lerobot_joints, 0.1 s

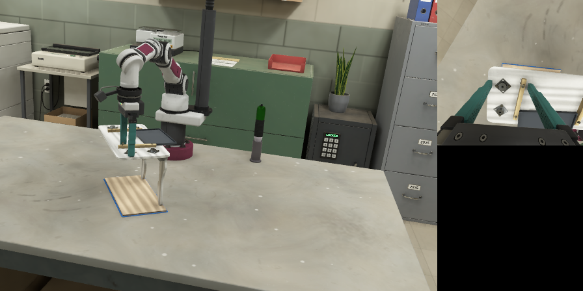R joints -1 54 41 -32 103 -156, 543 12 204, 0 0 -100, -82 -58 0, 79. Camera 1778 473 669, -94 -15 -32, -19 98 9
{"j1.pos": -1.3, "j2.pos": 54.3, "j3.pos": 40.6, "j4.pos": -31.8, "j5.pos": 102.6, "j6.pos": -156.0, "grip.pos": 99}

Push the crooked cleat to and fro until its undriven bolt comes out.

{"j1.pos": -1.3, "j2.pos": 54.6, "j3.pos": 40.0, "j4.pos": -32.0, "j5.pos": 102.9, "j6.pos": -156.4, "grip.pos": 97}
